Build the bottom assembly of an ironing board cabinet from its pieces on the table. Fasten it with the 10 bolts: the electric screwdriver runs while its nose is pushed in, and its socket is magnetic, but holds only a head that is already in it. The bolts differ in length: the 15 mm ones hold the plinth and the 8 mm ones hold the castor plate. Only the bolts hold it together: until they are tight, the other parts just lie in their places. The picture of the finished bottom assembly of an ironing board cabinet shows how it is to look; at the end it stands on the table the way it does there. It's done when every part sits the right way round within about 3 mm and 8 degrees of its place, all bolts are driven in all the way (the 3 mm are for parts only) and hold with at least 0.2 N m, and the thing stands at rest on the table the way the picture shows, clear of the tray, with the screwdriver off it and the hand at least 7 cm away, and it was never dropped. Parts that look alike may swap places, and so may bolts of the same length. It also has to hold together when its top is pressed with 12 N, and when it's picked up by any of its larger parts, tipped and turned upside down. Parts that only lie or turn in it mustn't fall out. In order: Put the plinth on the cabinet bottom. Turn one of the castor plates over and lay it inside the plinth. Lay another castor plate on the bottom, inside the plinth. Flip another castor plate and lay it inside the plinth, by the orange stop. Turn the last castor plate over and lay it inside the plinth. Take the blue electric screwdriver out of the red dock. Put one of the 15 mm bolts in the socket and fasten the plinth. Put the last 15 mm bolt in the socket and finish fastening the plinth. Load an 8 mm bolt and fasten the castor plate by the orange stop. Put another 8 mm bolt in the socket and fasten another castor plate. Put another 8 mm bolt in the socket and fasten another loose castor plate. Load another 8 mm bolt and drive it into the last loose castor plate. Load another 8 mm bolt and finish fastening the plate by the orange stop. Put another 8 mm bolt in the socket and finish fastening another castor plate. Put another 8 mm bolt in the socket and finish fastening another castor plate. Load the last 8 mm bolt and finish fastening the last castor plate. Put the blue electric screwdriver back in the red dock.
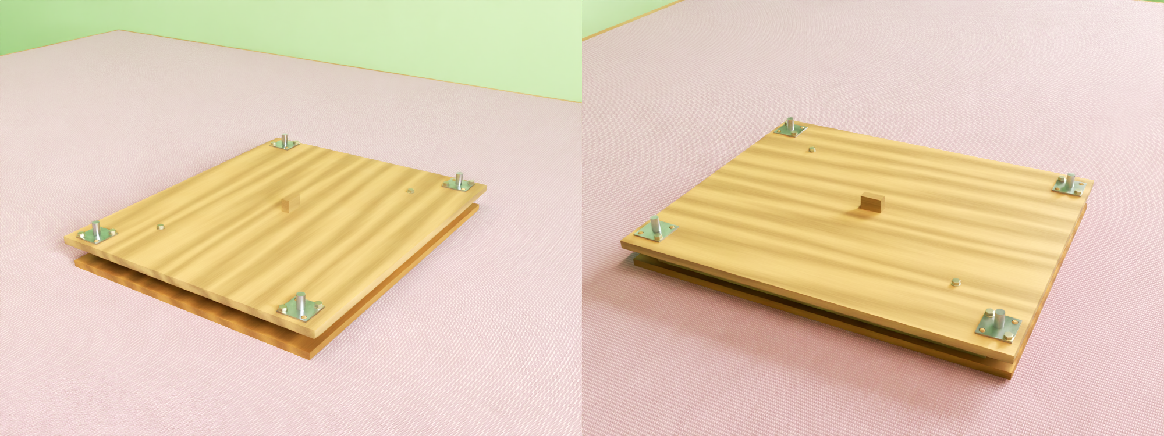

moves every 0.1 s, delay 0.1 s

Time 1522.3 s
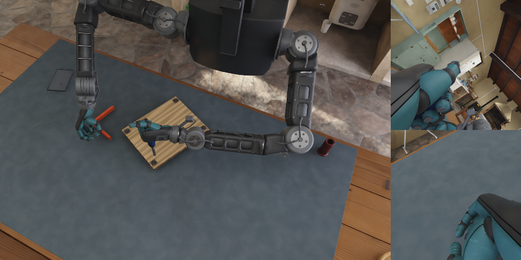C557 R393768414552572454415547477003t517534606i518560608m507544574r490540566e396677521 L445717405431492571571507570000t555400578i522467563m505470562r489471561e586727387

R485506519498527482500
R486505518498527483500
R487507519498528483500
R488506519497528483500
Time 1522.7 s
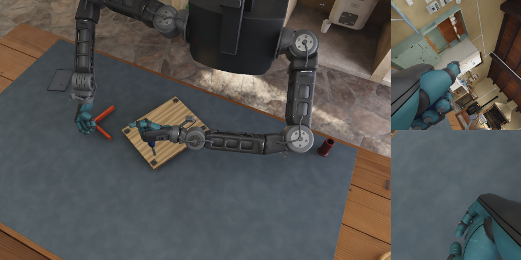C557 R387770421547557433427568507003t517534606i518560608m507544574r490540566e398675525 L445718405431492571571507570000t555400578i522467563m505470562r489471561e586727388

R487506519497528483500
R487506518497527483500
R487506518496527483500
R488505518496528483500
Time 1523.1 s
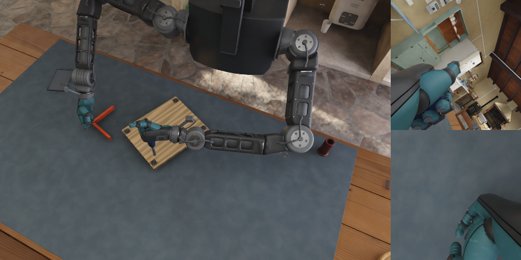C557 R381772428528544415453584529003t517534606i518560608m507544574r490540566e400673529 L445717405431492571571507570000t555400578i522467563m505470562r489471561e586727388

R489505518496528483500
R489505517496527483500
R489505517495527483500
R489504517495528483500e505500507
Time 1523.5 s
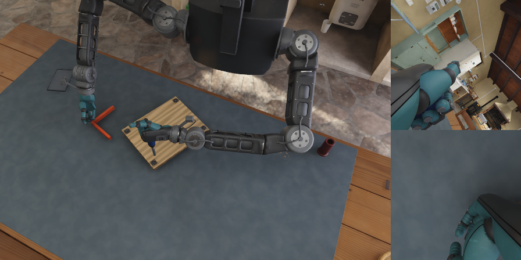C557 R375774435501535406489593535003t517534606i518560608m507544574r490540566e402671531 L445717405431492571571507570000t555400578i522467563m505470562r489471561e586727388

R488504516495528484500
R489504515495528484500
R490502515494528484500i500501500
R490503516494528484500
